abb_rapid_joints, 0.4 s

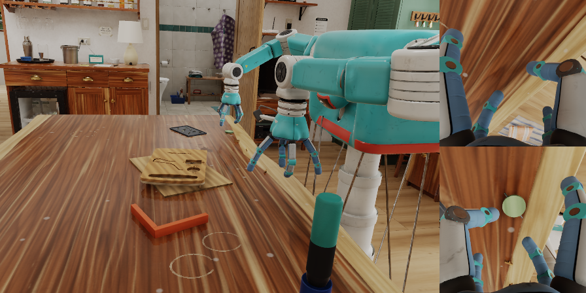R joints 24 97 -46 109 -90 64 58, 337 -519 816, 0 0 -100, -81 59 1, 45, tips 0 -31 120, 75 0 122, 0 27 119, -75 0 122. L joints 65 70 -64 135 -96 87 -17, 331 247 889, 0 0 -100, -10 -99 0, 44, tips 0 31 119, 77 0 121, 0 -27 119, -75 0 122. Torso joints 405. Base. Camera 577 951 1166, -13 -94 -30, -99 12 5
T_ROB_R: MoveAbsJ [24.1,97.3,-45.5,109.4,-90.1,64.2,58.2], vmax, fine, tool0;
T_ROB_R: g_MoveTo 44.6;
T_ROB_R: Set_thumb [0.0,-30.9,120.0];
T_ROB_R: Set_index [75.4,0.0,121.7];
T_ROB_R: Set_middle [0.0,27.1,119.5];
T_ROB_R: Set_ring [-75.4,0.0,121.7];
T_ROB_L: MoveAbsJ [65.5,69.7,-64.4,134.7,-95.6,86.8,-17.5], vmax, fine, tool0;
T_ROB_L: g_MoveTo 44.0;
T_ROB_L: Set_thumb [0.0,30.7,119.5];
T_ROB_L: Set_index [76.8,0.0,121.2];
T_ROB_L: Set_middle [0.0,-26.7,119.1];
T_ROB_L: Set_ring [-75.2,0.0,121.9];
Set_torso [404.7];
Set_base [0.0,0.0,0.0];

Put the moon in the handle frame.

T_ROB_R: MoveAbsJ [23.6,97.3,-45.8,109.0,-90.4,63.5,57.4], vmax, fine, tool0;
T_ROB_R: g_MoveTo 41.5;
T_ROB_R: Set_thumb [0.0,-29.1,116.7];
T_ROB_R: Set_index [75.8,0.0,121.4];
T_ROB_R: Set_middle [0.0,25.2,116.1];
T_ROB_R: Set_ring [-75.2,0.0,121.3];
T_ROB_L: MoveAbsJ [53.7,85.7,-64.9,137.6,-100.3,76.3,-32.2], vmax, fine, tool0;
T_ROB_L: g_MoveTo 42.4;
T_ROB_L: Set_thumb [0.0,29.4,116.7];
T_ROB_L: Set_index [75.4,0.0,122.1];
T_ROB_L: Set_middle [0.0,-26.1,116.2];
T_ROB_L: Set_ring [-75.3,0.0,121.8];
